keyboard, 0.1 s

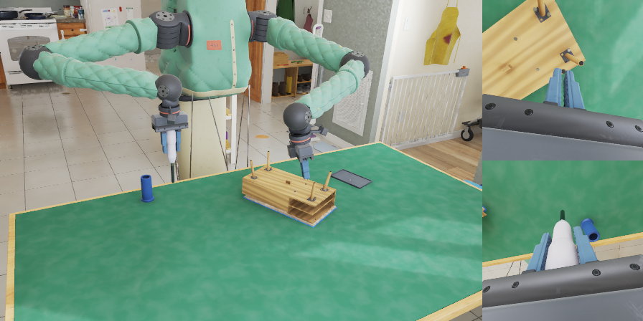R -224 535 1256, 0 100 0, -89 0 -45, 35. L 231 598 1208, 22 98 0, 12 -3 -99, 6. Base. Camera 766, 1 42 91, 100 -2 0

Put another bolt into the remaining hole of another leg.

R> x34 L> d1 f15 s3 x6
